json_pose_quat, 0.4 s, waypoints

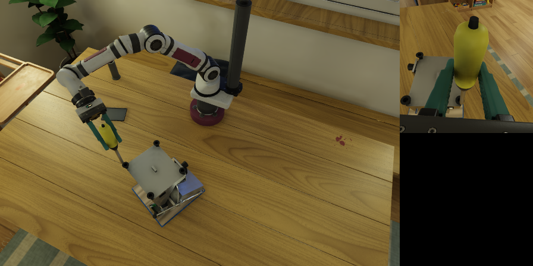R 486 -113 356, 41 78 -47, 88 -47 0, 33. Camera 768 315 1054, -51 -23 -83, -41 91 -1
{"arm": {"position": [0.486, -0.113, 0.356], "rotation": [0.265, -0.734, -0.442, -0.442], "gripper": 0.033}}

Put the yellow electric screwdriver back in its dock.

{"arm": {"position": [0.454, -0.255, 0.362], "rotation": [0.152, -0.798, -0.286, -0.509], "gripper": 0.000}}
